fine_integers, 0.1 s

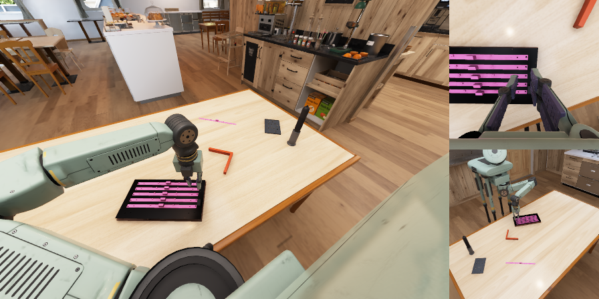R 556 -97 87, 0 0 -100, -50 -86 0, 24. Base. Head -30 45. Camera 227 -41 577, 61 -35 -71, -50 -87 0
55579,-9716,8720,-30296,8179,72,2412,0,0,0,-5228,7872

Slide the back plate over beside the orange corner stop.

55484,-10573,8428,-30317,8182,35,2413,3,-5,1,-5222,7871
